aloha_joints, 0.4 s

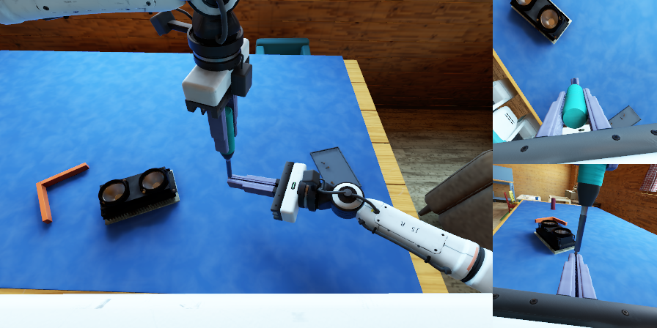R joints 21 38 -58 98 -66 20 -81, 435 30 90, 33 91 -27, 94 -34 0, 2. L joints 101 19 -96 95 -80 86 145, 440 38 248, -1 0 -100, 94 -34 -1, 33. Torso joints 405. Base. Head 0 56. Camera 141 0 602, 56 0 -83, 0 -100 0
[1.755, 0.327, -1.679, 1.655, -1.399, 1.506, 2.529, 0.26, 0.368, 0.659, -1.018, 1.702, -1.144, 0.353, -1.411, 0.01, 0.405, 0.000, 0.000, 0.000, -0.002, 0.977]

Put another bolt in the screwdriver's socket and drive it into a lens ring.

[1.746, 0.336, -1.686, 1.666, -1.410, 1.497, 2.531, 0.00, 0.368, 0.659, -1.019, 1.703, -1.144, 0.352, -1.411, 0.00, 0.405, 0.000, 0.000, 0.000, -0.002, 0.976]
